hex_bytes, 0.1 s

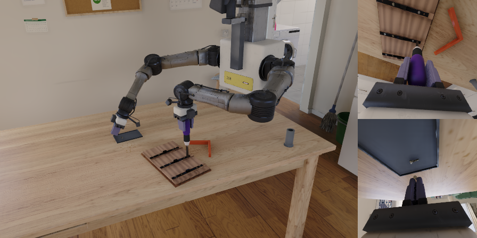R -389 718 1363, -48 87 -15, 29 -1 -96, 2. L 7 576 1127, 0 100 1, 80 -1 61, 34. Base. Camera 763, -2 43 90, 100 4 0

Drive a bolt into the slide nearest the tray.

7F37FD7F6800800800F43800800800800800800FC0800800800
